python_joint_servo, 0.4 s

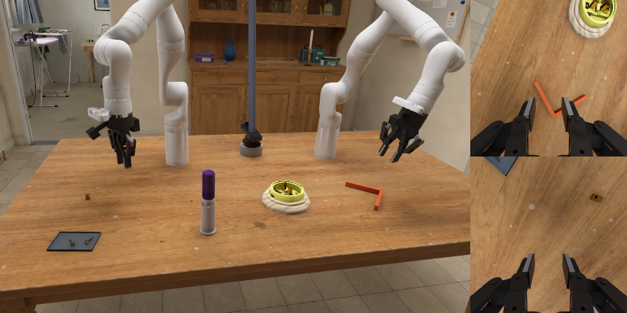R joints -1 20 37 117 -17 48 -11, 374 -501 159, 1 1 -100, -85 -53 -1, 38. L joints -17 28 -8 95 -17 63 85, 501 314 200, -3 -34 -94, -92 -36 16, 36. Camera 1357 -371 578, -90 20 -39, 20 98 4
right.servo_j([-0.014, 0.350, 0.640, 2.041, -0.292, 0.838, -0.185])
right.gripper.move(0.038)
left.servo_j([-0.290, 0.482, -0.138, 1.663, -0.298, 1.104, 1.491])
left.gripper.move(0.036)

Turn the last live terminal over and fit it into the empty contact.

right.servo_j([-0.255, 0.430, 0.691, 1.999, -0.375, 0.836, -0.098])
right.gripper.move(0.039)
left.servo_j([-0.287, 0.483, -0.138, 1.661, -0.296, 1.107, 1.487])
